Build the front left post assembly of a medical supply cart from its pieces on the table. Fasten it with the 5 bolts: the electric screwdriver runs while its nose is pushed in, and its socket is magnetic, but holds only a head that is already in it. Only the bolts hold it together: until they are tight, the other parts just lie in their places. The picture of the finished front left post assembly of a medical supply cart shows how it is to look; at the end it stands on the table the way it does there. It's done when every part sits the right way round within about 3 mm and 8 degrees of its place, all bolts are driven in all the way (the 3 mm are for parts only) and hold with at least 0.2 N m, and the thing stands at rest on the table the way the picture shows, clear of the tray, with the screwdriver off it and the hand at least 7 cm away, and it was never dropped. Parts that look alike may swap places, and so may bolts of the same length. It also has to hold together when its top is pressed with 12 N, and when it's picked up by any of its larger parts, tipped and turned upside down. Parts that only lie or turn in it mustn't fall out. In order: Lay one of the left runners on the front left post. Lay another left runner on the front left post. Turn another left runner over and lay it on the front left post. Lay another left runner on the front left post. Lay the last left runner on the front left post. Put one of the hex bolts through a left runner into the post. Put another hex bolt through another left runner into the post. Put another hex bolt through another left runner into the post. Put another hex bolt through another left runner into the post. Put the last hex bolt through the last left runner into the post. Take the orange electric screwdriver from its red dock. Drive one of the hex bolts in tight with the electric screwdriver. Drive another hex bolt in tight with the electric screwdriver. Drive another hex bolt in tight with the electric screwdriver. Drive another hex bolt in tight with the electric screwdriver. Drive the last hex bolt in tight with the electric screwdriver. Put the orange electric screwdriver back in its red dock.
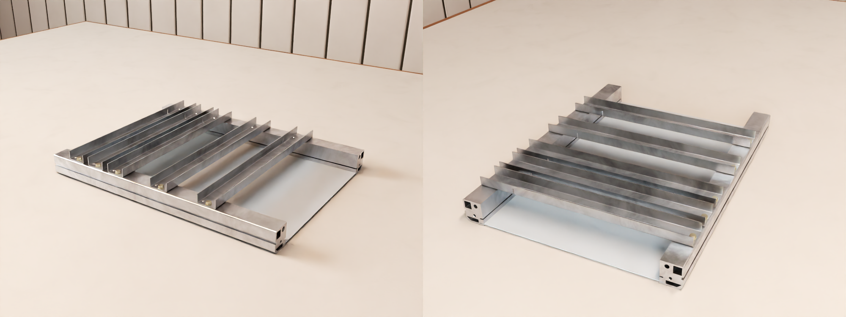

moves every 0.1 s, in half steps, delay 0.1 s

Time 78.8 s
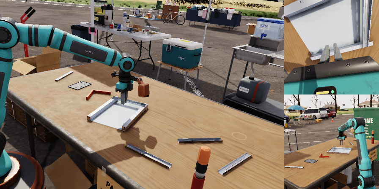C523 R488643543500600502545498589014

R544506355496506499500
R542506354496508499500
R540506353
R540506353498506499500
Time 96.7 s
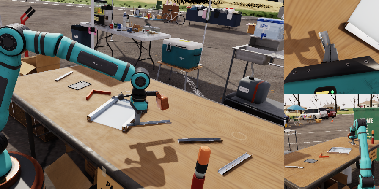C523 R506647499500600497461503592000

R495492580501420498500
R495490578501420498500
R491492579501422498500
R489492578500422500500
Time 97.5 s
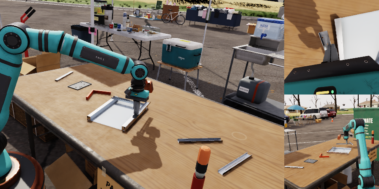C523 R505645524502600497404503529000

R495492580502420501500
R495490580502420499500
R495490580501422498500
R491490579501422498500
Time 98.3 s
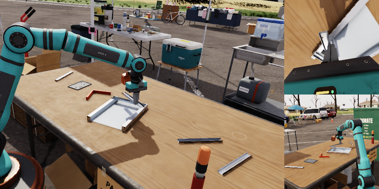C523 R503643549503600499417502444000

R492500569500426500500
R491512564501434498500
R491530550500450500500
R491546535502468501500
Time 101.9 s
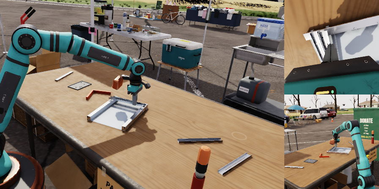C523 R502653565502600501461502408000

R502514499504500501500
R502514499
R500514500
R498514499
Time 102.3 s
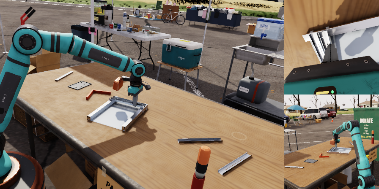C523 R502656565502600503461503408000

R498510499
R499506502
R498504501
hold
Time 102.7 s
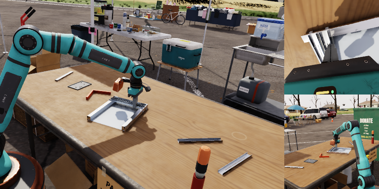C523 R502657565501600503461504408000

R496504499
R497504497
hold
R499502496
R499502498
R500502500
hold
R499504502
hold
hold
R498504499
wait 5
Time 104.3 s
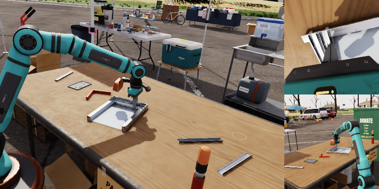C523 R502657565502600503461504408000

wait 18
R498504499498500499514
R498502499498500499509
hold
R498500499
hold
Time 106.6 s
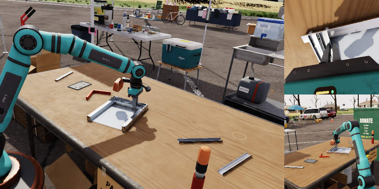C523 R502657565502600503461503408008

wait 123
R498494499
R500480500
R495458503
R487426509500502500500
R467412519500508500500
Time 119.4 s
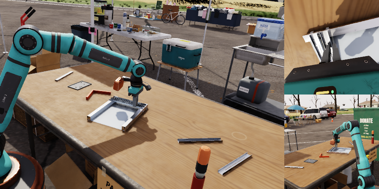C523 R503654565502600503461503408008

R439420536500516500500
R413442553500522500500
R397468565500526500500
R389488571500528500500
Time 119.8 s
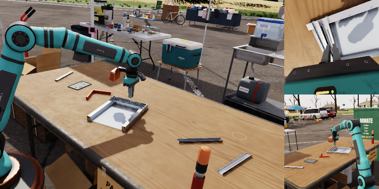C523 R493643571502600502453503412008

R388498573500530500500
R388500575500530500532
R386498574499530502500
R385498576499530502500
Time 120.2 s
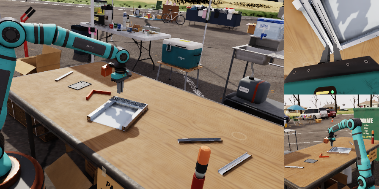C523 R476642582503600502439503421023

R383498577499530502500
R382500579500530500500
R385500576500530500500
R388500573502530501500
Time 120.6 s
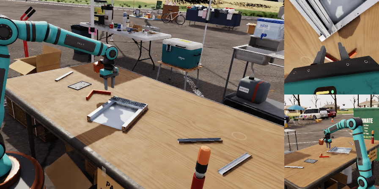C523 R461643593503600501428503430040

R387500570501530502500
R387502570501530502500
R386502572499530502500
R386504574499530502500
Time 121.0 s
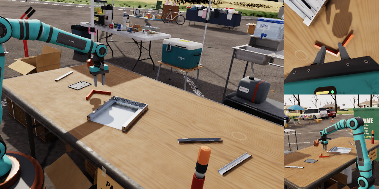C523 R441643607503600500417503445040

R384504573502530501500
R382504571502530501500
R385502570502530501500
R386502572501530502500
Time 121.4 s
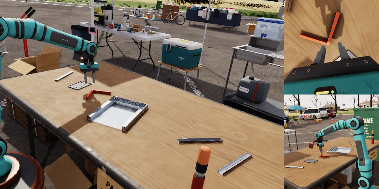C523 R423644618504600500408503460040

R389500575501530502500
R389500575501530502500
R389498575499530502500
R388498575499530502500
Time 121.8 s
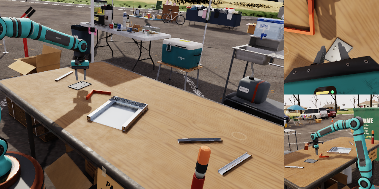C523 R406645630503600500403503476040

R388496573499530502500
R391498571501530502500
R391502571502530501500
R391506571502530501500
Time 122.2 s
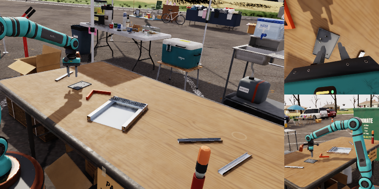C523 R388645643503600499400503492040

R388506575501530502500
R388502575501530502500
R388500573501528502500
R394504566501528502500
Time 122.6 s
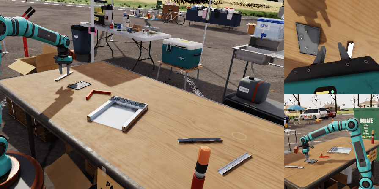C523 R371646655503600499400503509040

R405518559501524502500
R423532548502520501500
R446546532502514501500
R468550517
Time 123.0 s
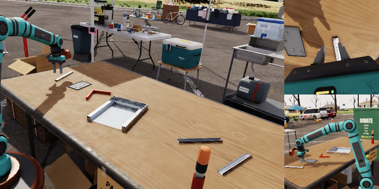C523 R356649664502600500402502522040

R485544508
R495534503
hold
R500508500
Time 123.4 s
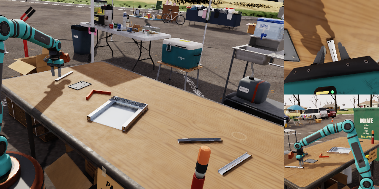C523 R354656666502600500403502524040

hold
hold
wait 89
R499502496500502500500
R499512496
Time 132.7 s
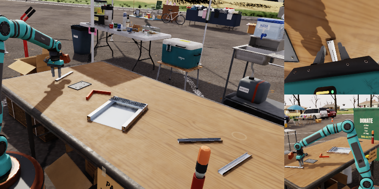C523 R353657667502600500403502524040

R499522496499504502500
R501528496
R503528497
R503524497
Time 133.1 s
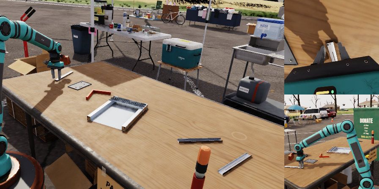C523 R353661666501600500403501526040

R503518497500500500500
hold
R501504498
hold
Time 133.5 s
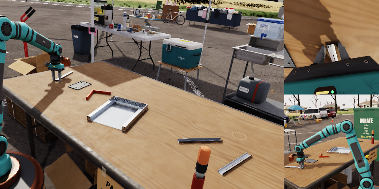C523 R354664666501600500403501526040

R499500498500500500480
hold
hold
hold
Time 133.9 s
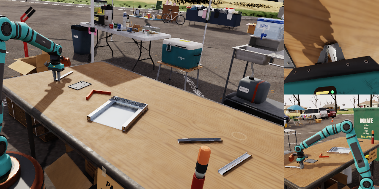C523 R354664666501600500403501526023

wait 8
R501496498
R501482498
R501460498
R503428497496496499500
R506402495494490500500
R506384494485478502500
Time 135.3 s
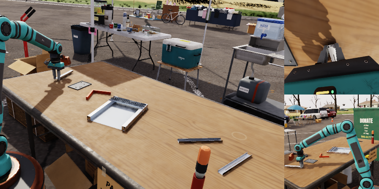C523 R354660666501600499403501526023

R506378494476468503500
R506376494470460503500
R506378494466454502500
R508382494462450501500
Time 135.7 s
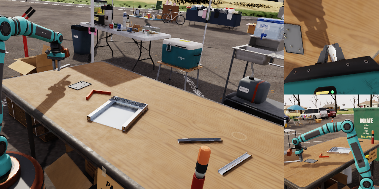C523 R355641665501599488401502511023

R509388492459448498500
R509398490456444493500
R510406486453440490500
R510414486452436485500
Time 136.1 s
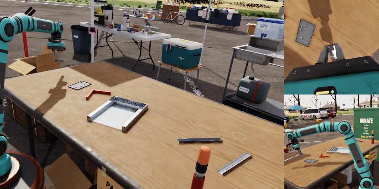C523 R356624665507595469401502483023

R512422487452432479500
R514428488452430473500
R512434487453430469500
R513438485455428463500
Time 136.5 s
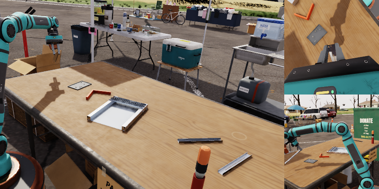C523 R358611663531582452414502449023

R511442485458428458500
R510448486463426455500
R512452489469424451500
R512460493474424448500
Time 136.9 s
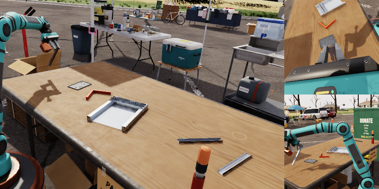C523 R360602661564561453440502420023

R514466494479422446500
R512474495484422443500
R512480495489422440500
R510488495495422440500
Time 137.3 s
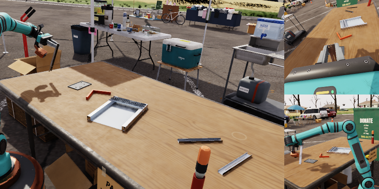C523 R362596660592533480478501402023

R508496494502422440500
R507504492509422444500
R505514491512424447500
R503522490515430452500
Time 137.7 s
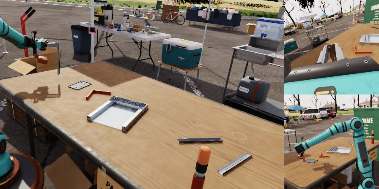C523 R363595660598500519519501402023

R500532492517438459500
R500542492514450469500
R500550494511462478500
R500556494506476487500
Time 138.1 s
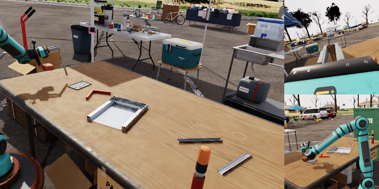C523 R364599659583475550552500414023

R501556496504486493500
R501550496
R501538496
R501522496
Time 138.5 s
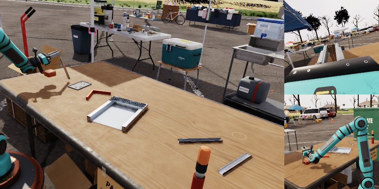C523 R363608659575469558561499421023

hold
hold
hold
hold
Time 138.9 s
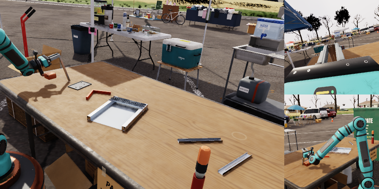C523 R364611659575469558561499421023

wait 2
R497498495499500502500
R489504488493500508500
R479510481487500517500
R466514473479500527500
R458522466472500536500
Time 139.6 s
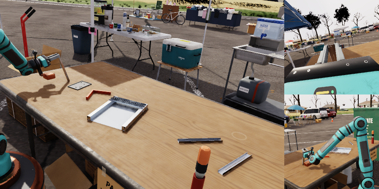C523 R362612658576473559561499421023

R453526463468500543500
R451530462468498545500
R451534462467498546500
R451538462465498546500
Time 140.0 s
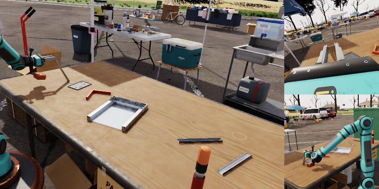C523 R357616653579495560560499420024

R450542464465500546500
R452546465465500548500
R455548468465500548500
R457550468465500548500
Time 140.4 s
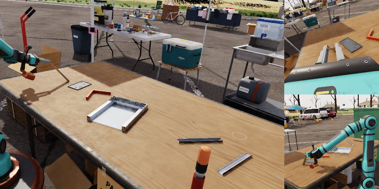C523 R348623647576529558561499420023

R459554469465500548500
R459558469465500548500
R463560470465500548500
R466560473465500548500
